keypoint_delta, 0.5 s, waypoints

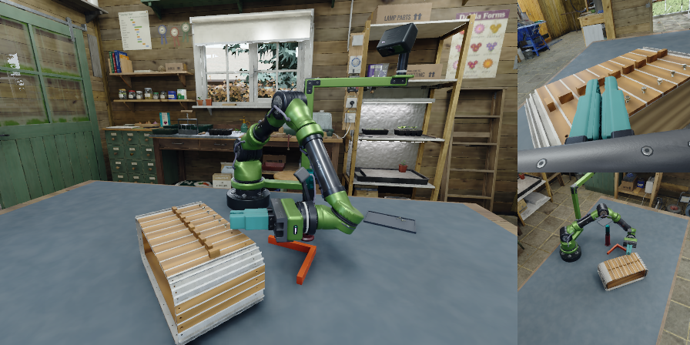R -44 212 429, -100 0 -7, -7 0 100, 6. Camera 366, 0 26 97, 100 0 0

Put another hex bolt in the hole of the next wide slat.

R501504499500504507501504495
